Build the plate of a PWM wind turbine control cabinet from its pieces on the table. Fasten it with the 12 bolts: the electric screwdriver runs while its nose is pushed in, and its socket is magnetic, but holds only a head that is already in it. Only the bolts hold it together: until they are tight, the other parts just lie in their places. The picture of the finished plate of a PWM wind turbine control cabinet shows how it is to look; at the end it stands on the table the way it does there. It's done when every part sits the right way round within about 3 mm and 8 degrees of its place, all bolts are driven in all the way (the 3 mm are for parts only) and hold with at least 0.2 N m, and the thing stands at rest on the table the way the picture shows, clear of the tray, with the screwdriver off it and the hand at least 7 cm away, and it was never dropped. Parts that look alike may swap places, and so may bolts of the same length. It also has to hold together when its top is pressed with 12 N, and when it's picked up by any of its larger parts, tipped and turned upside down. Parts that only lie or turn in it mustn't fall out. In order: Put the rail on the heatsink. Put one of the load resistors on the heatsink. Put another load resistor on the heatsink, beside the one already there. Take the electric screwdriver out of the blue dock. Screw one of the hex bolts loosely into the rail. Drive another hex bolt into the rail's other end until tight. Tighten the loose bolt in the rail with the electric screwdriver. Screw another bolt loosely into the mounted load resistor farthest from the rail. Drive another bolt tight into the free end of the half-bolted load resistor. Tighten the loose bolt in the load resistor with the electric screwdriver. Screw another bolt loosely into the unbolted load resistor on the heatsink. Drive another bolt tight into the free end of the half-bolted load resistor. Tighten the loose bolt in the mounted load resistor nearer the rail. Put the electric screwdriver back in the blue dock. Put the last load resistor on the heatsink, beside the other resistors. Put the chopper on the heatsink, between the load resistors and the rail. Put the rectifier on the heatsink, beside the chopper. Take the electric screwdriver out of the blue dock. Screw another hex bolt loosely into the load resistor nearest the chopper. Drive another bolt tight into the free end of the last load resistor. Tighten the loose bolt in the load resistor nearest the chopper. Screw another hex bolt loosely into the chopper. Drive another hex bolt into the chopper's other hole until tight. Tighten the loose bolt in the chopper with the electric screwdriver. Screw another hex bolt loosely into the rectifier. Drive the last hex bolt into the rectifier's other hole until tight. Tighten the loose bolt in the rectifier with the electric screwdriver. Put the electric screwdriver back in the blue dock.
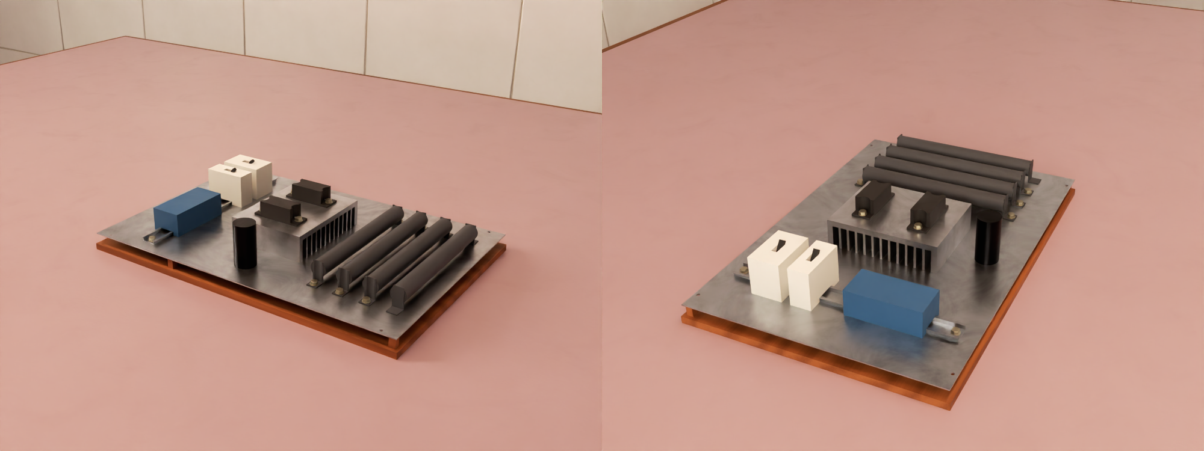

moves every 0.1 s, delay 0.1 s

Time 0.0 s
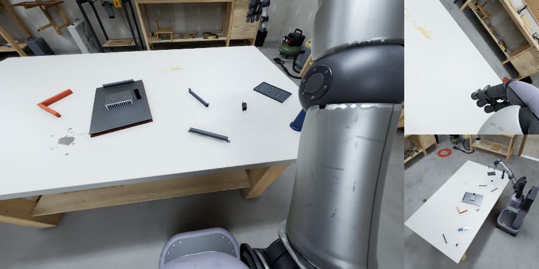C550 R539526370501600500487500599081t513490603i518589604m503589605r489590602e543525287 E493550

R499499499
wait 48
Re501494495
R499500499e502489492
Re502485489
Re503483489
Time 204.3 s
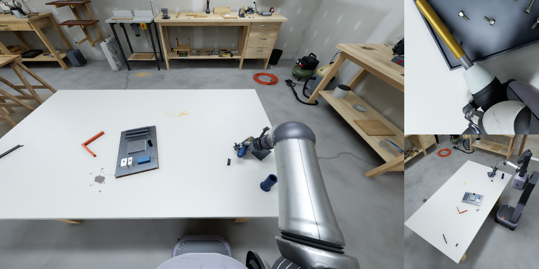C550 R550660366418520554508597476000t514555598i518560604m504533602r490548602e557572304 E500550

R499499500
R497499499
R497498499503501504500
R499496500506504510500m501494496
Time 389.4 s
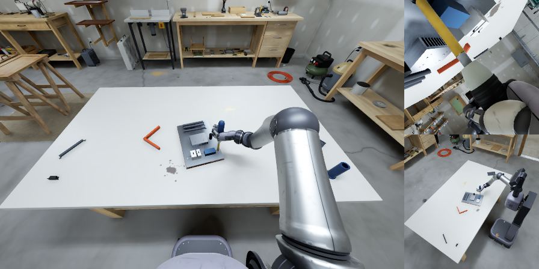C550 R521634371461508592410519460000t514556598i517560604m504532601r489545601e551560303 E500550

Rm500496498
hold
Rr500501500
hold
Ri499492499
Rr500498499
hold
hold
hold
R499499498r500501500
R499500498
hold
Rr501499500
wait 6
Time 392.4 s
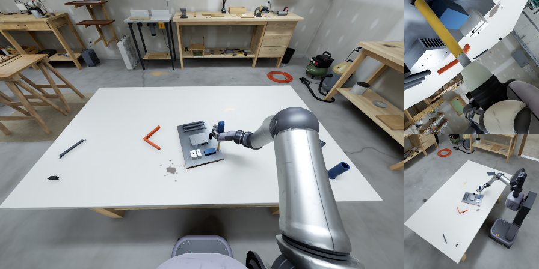C550 R521634371461509592410519460000t513556598i517560604m504531601r489545601e551560303 E500550

hold
Rr500499500
R499500500r500501500
R499501501m500496498
Rr500501500
R499502501m500497498r500498499
R499503501r500497499
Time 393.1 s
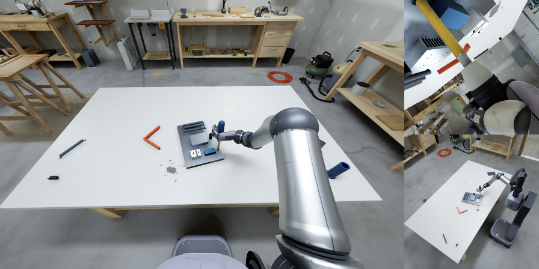C550 R521634372461509592410518460000t513556598i517560604m504531601r490547602e551560303 E500550

R499503500m500497498
Rr501500500
Rr500502501
R500502500m500497499
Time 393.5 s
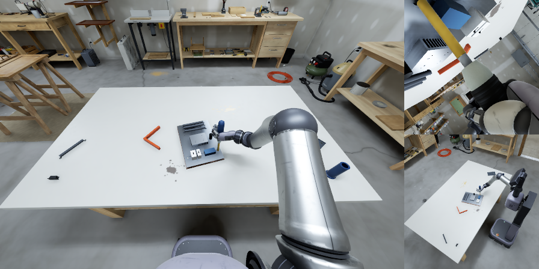C550 R521635372461509592410518460000t514556598i517560604m504531601r490544601e551561303 E500550

Rr499500500
hold
hold
hold
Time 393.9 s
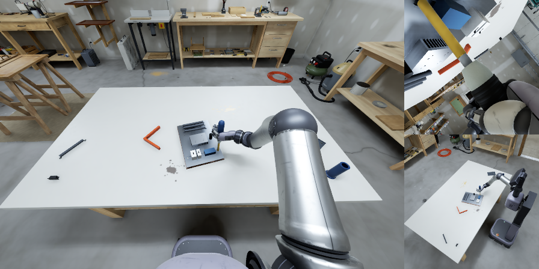C550 R521635372461509592410518460000t514556598i517560604m504532602r489545601e551561303 E500550

Rr501501500
hold
Rr501500500
Rr500498499
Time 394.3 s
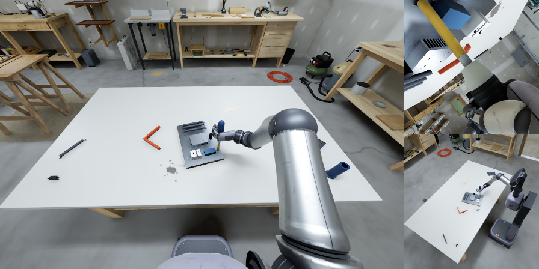C550 R521635372461509592410518460000t514556598i517560604m504532602r490546601e551561303 E500550

hold
hold
Rm501496497
Rr500501501
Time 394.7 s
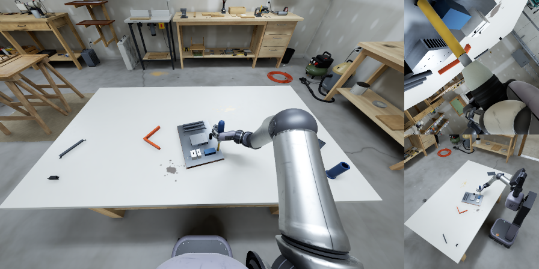C550 R521635372461509592410518460000t514556598i517560604m504532602r490544600e551561303 E500550

Rm501495497
Rt503513491
hold
hold
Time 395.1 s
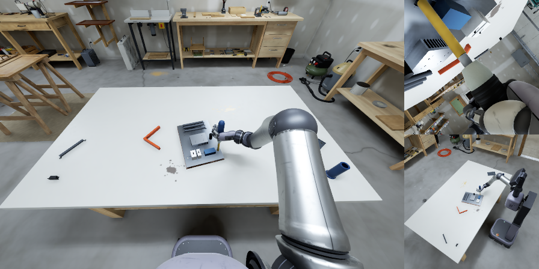C550 R521635372461509592410518460000t513556598i517560604m504531601r490545601e551561303 E500550

Rt502512493r500499500
Rm500497498
hold
R499502500t503514491r500502501
R499503500r500503501
R499504500m500497499
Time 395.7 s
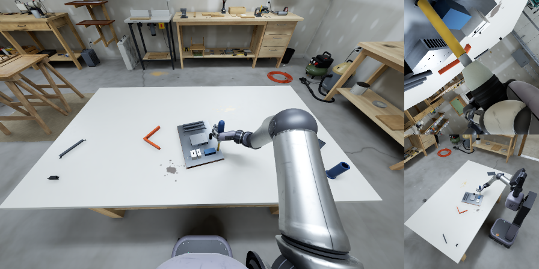C550 R521635372461509592410518460000t514555598i517560604m504531601r490546602e551561303 E500550

R499504499r500500499
R499505499r500498499
R499505499i500493499r500497498
R499506499r500497499
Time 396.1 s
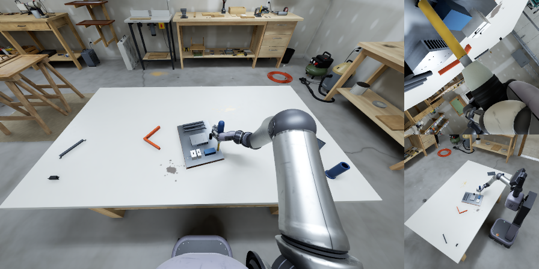C550 R521635372461509592410518460000t514556598i517560604m504532602r490546601e551561303 E500550

Rm501496497r500499500
R499506500i499492499
Rm501495497r500502501
hold
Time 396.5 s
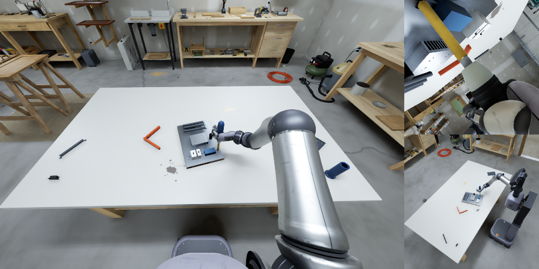C550 R521636372461509592410518460000t513556598i517560605m504531601r490545601e551562304 E500550

R500505500
Rr500499500
hold
hold
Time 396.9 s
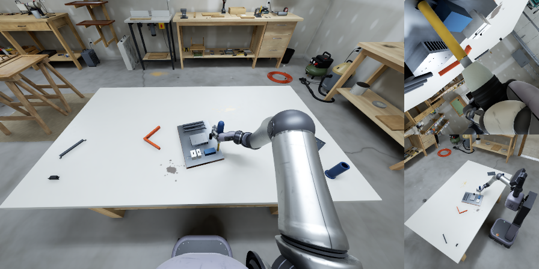C550 R521636372461510592410518460000t513556598i517560605m504531601r490546602e551562304 E500550

Ri500492498r500501500
Rr500502501
Rt504513491r500502500
Rr500499500
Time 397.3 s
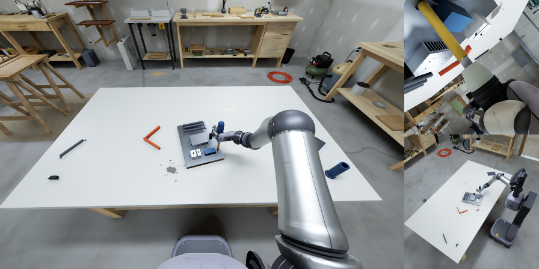C550 R521636372461510592410518460000t513556598i517560604m504531601r490546602e551562304 E500550

Rt503513492m500497498r500498499
Rt503512493r500497499
Rr500500499
Rt503514491r500501500
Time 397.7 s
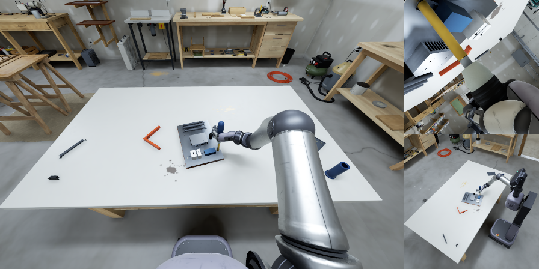C550 R521636372461509592410518460000t514555598i517560604m504531601r490545601e551562304 E500550

hold
Rr500499500
hold
hold
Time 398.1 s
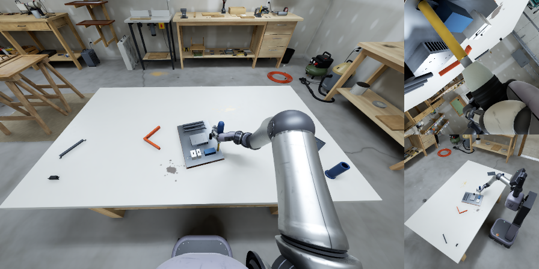C550 R521636372461509592410518460000t514556598i517560604m504531601r490545601e551562304 E500550

Rr500501500
Rr500502501
Rr500501501
Rt503513492m500498499r500498499
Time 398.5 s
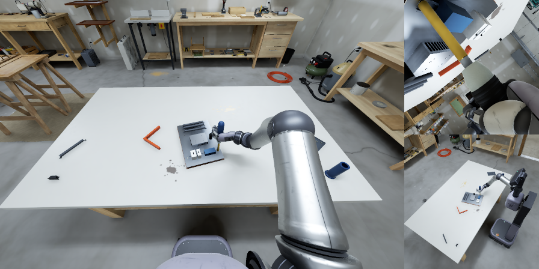C550 R521636372461509592410518460000t514556598i517560604m504531601r490546601e551562304 E500550

Rr500498499
Rm500497498r500501500
Rt503514491
Rr500501501
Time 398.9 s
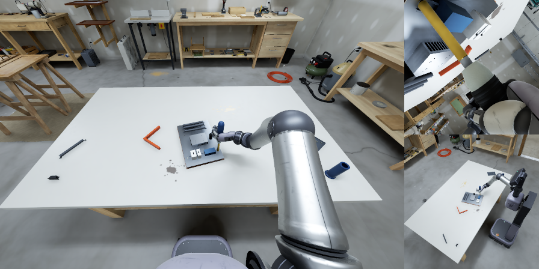C550 R521636372461509592410518460000t514555598i517560604m504531601r489545601e551562304 E500550

Rm500498499r501497499
R500501499
R500498499r500501500
R500495499m500497498
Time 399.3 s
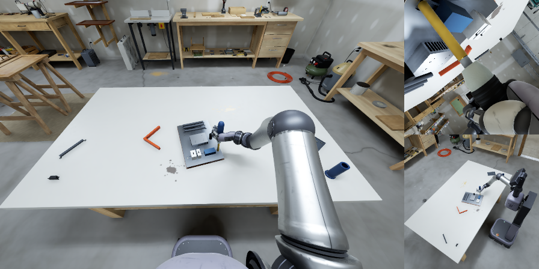C550 R521636372461509592410518460000t514556598i517560604m504532601r490544601e551562304 E500550

R500492498
R500490498m500497499r500498499
R499484498
R499476499m500498499
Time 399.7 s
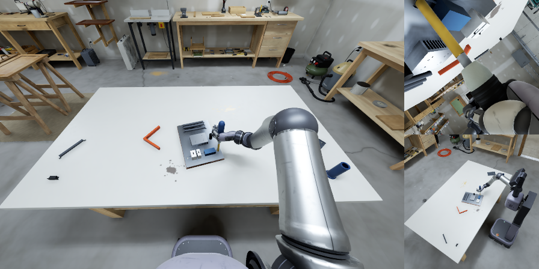C550 R521634371461509592410518460000t514556598i518560604m504532602r490545601e551560302 E500550

R499470498m500496498
R498468498r500501501
R498473499
R499481498
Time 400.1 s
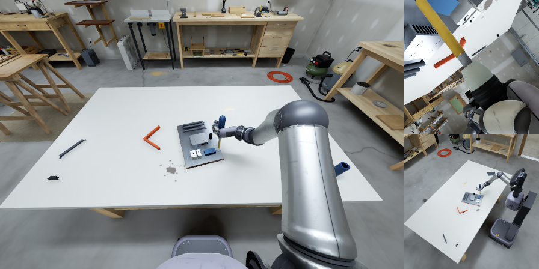C550 R521626371461508592410519460000t514556598i518560604m504532602r490544601e551554301 E500550

Rr500501500
R500494495
R499497487
R499498479t502513492i500493499r500498499
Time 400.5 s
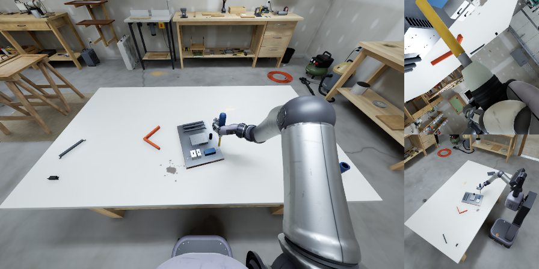C550 R521622370461508592410519460000t514556598i518560604m504532602r490546601e550550299 E500550

R499498474
R500499474e507490494
R500499480t502514491m501496497r500500501
R499499488500500500500r500501501
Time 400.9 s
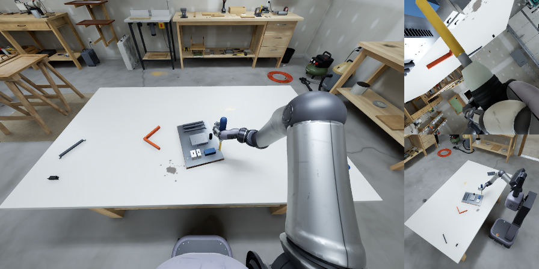C550 R521622363461508592410519460000t514555598i518560605m504532602r490544600e551547298 E500550

R499499494i499492498r500502501
Rm501496497r500503501
Rr500501500
Rt503513492r500499499
Rm500497499r500497499
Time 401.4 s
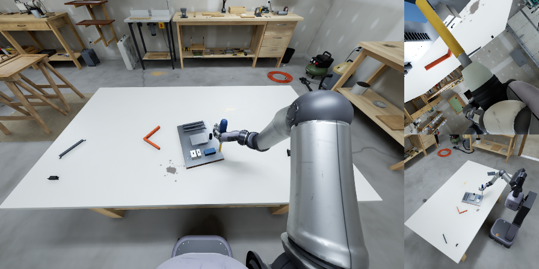C550 R521622361461508592410519461000t514556598i518560604m505531600r490546601e553546297 E500550

Rr500497499
Rt503514491r500499500
Rr500502501 B499503500
Rr500503501 B495513500
B491527500
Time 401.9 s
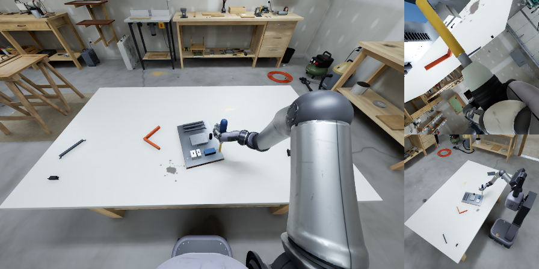C550 R521623361461508592410519461000t514556598i518560604m504531601r490544601e552546297 E500550

Rr500499500 B486540500
Rt502513492r500497499 B483549499
B481554499
Rr500502500 B481555499
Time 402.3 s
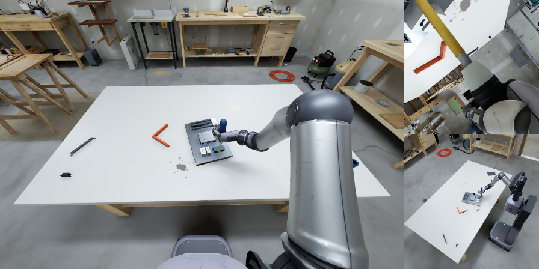C550 R521622361461508592410519460000t514556598i518560604m504531601r490545602e552546296 E500550

Rt503514491r500504501 B483551500
Rr500503501 B486542500
Rt502514491r500497499 B489531500
B493518500
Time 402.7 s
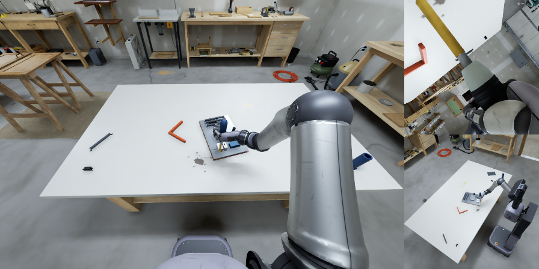C550 R522622361461508592410519461000t514556598i518560604m504531601r490547602e554546297 E500550

hold
Rt503513492r500501500
Rr500503501
Rt503513491
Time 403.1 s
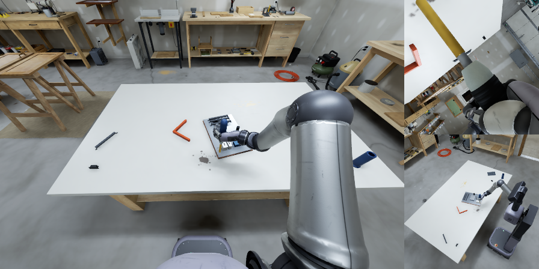C550 R521622361461508592410519461000t514556598i518560604m504531601r490544601e553546297 E500550

Rt502514491r500498499
hold
Rt502512493
Rt503513492r500500501
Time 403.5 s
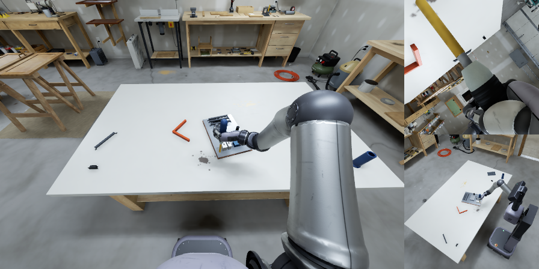C550 R521622361461508592410519461000t514556598i518560604m504531601r490544601e553546297 E500550

Rr500501501
Rt503514491r500502501
Rr500502501
Rr500501500
Ri500493499
Rt502513492r500499499
Rr500498499
R499499498
R501499496498500498500t502514491
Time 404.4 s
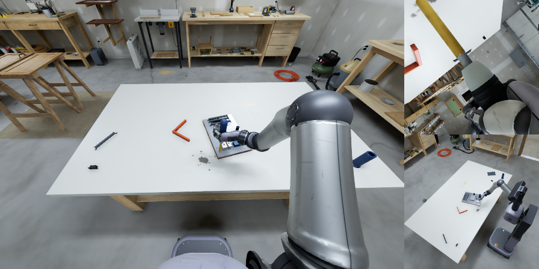C550 R521622361461508592410519461000t514555598i518560604m504531601r490545601e553546297 E500550

R503500493497500496500r500500501
R506501488494500493500r500501501
R509503482491500490500r500502501
R512504477488500488500r500503501
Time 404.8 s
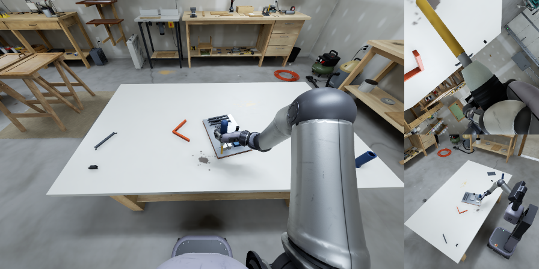C550 R523623359462513591411521460000t514556598i518560604m504531601r490545602e552544296 E500550

R515504474487500486500r500501500
R514503475487500486500t502513492r500499499
R513502479489500488500r500498499
R509501485492500491500r500497499
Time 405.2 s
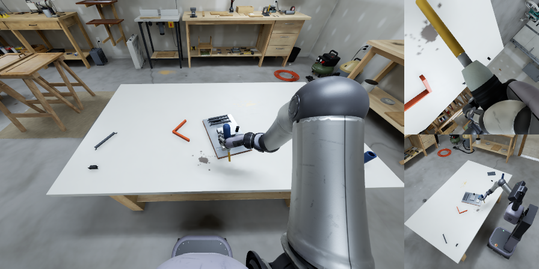C550 R527625351465530589415528456000t514555598i518560604m504531601r490546601e548538293 E500550

hold
R502499496t502514491r500501500
Rr500503501
R500499498499500499500
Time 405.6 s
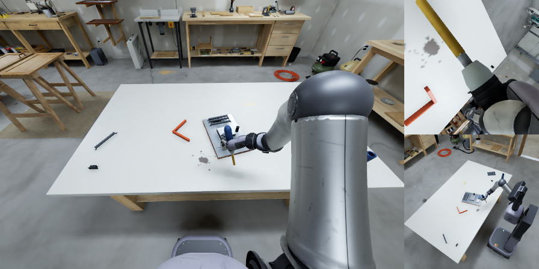C550 R529626349467536587416531455000t514555598i518560604m504531601r489545601e545535291 E500550

Rr501498499
Rt502513492
hold
Rr499500500
Rt502514491i499492498
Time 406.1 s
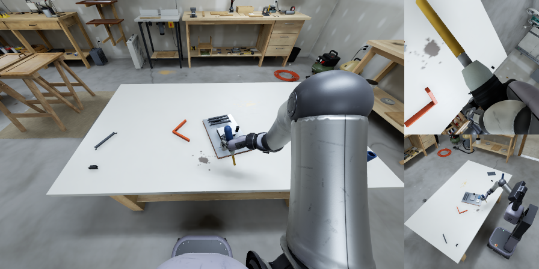C550 R530626349467537587416531455000t514555598i518560604m504531601r490544600e545535291 E500550

hold
hold
Rm501496497
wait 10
R498498500500500500500
R497497503501500501500m500497499
R494495511503500503500
R491494521505500506500
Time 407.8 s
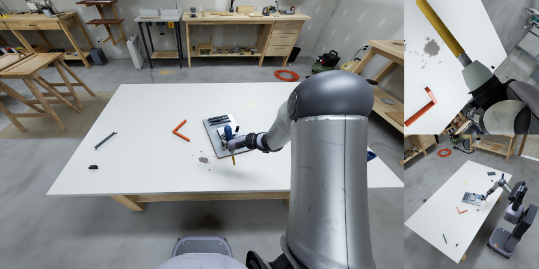C550 R529626349467537587416531455000t514556598i518560604m504531601r489544601e545535291 E500550

R488492531508500509500
R486490537509500511500
R486490540510500512500
R485491540511500513500
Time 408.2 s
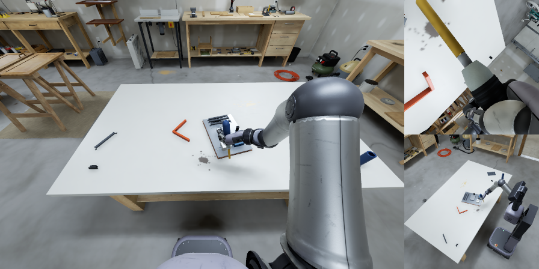C550 R526624358464527589414527457000t514556598i518560604m504532602r489544601e547539294 E500550

R487495538510500512500
R488499534509500510500
R492507525507501508500r501500501
R494516514
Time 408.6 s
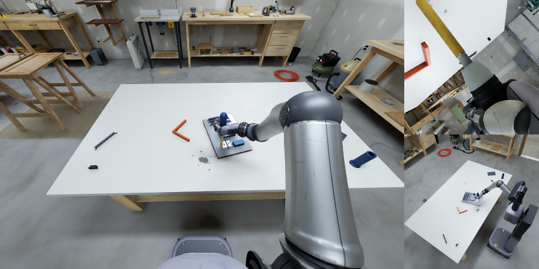C550 R522622370461512591411520459000t514556598i518560604m504532602r489544601e550548298 E500550

R497522506
R498524501r500502500
R499519499
R500512499r500501500
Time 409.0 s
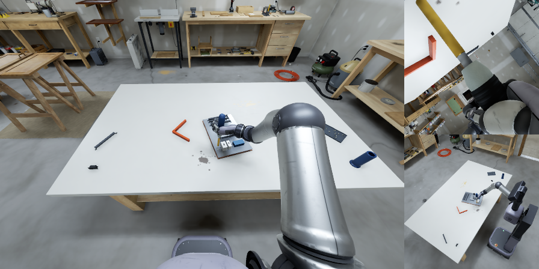C550 R521628374461507592410518461000t514556598i518560604m504532602r490545602e551557302 E500550

Ri499493499r500497499
hold
Rt503513491r500498499
Ri500492498r500502501
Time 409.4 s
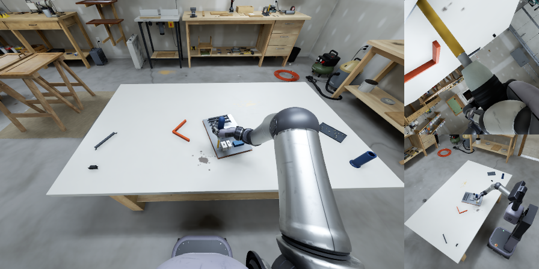C550 R521631374461507592410518461000t514556598i517561604m504532602r490544601e551560302 E500550

Rm501496497
Rt502512492r500501501
Rt502511493i499492499r500499499
Rr500499499
hold
Rt502512493r500499500
hold
Rt503513492
Rt503514491r500501500
Rr500502501
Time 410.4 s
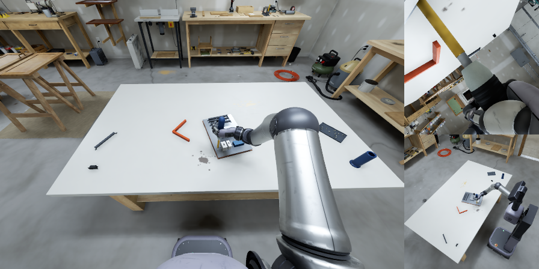C550 R521631374461507592410518461000t514556598i517560605m504531600r490545601e551560302 E500550

Rm500497499
Rr500499500
R499499498
Rm500497498r500499499
Rr500501500
Ri500492498
Rm500497499r500499500
Rm500498499r500498499
hold
Rt502512492m500496498r500501500
Rr500501500
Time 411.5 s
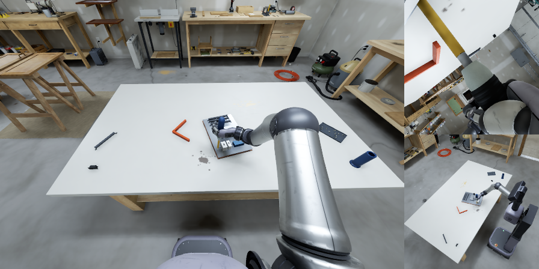C550 R521632374461507592410518461000t514556598i518560604m504532602r490544601e551560302 E500550

R499498499
Rr500499500
hold
Rt501511493
Rt502512493m501496497
R499499499r500501501
R500500498
R500502497
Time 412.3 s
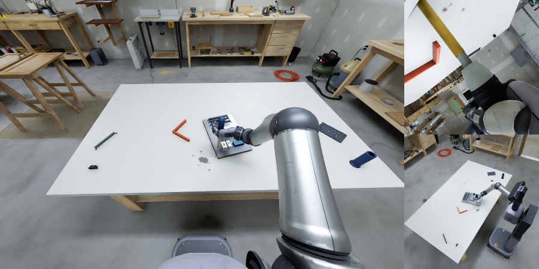C550 R521631374461507592410518461000t514555598i518560604m504531601r490544601e551560302 E500550

R500503497t503514491r500501500
R500504497
hold
Rr500498499
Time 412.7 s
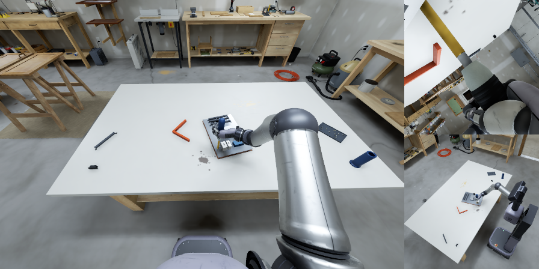C550 R521633374461507592410518461000t514556598i518560604m504531601r490546602e551561303 E500550

R499499499t502512492
hold
Rm500496498r500501500
Rr500502501
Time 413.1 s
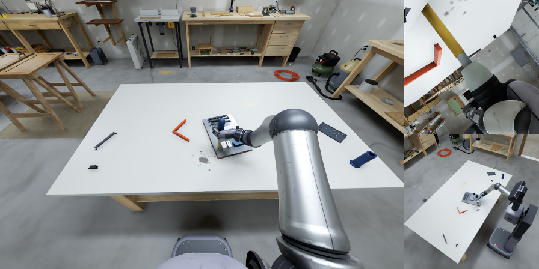C550 R521633374461507592410518461000t514556597i518560604m504531601r490544601e551561303 E500550

Rr500501501
Rt502511493m500497498r500498500
R499500499r500499499
Rr500501500
R499502499r500503501
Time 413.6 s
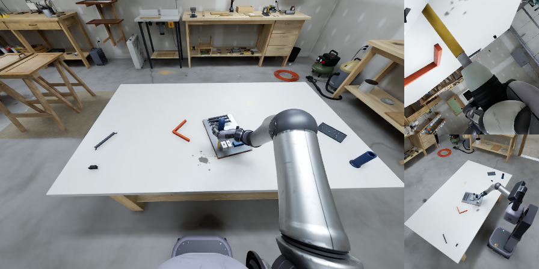C550 R521633374461507592410518461000t514556598i518560604m504531601r490544601e551561303 E500550

R499502499r500501500
R499503499m500498499r500498499
R499504499
R499505499
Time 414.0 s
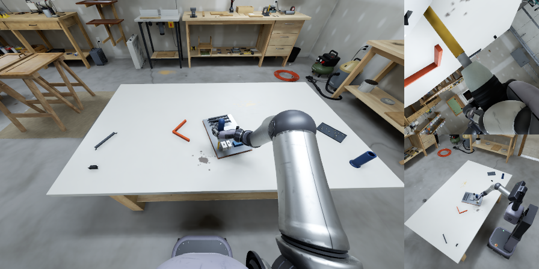C550 R521634374461507592410518461000t514556598i518560604m504531601r490545601e551562303 E500550

R499505500m500497498
R499505500r500501501
R499506500
R499505500
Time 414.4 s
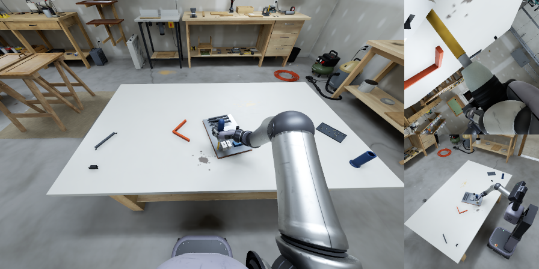C550 R521635374461507592410518461000t514556598i518560604m504531601r490545601e551563304 E500550

Rm500498499
R499505499
R500506499
hold
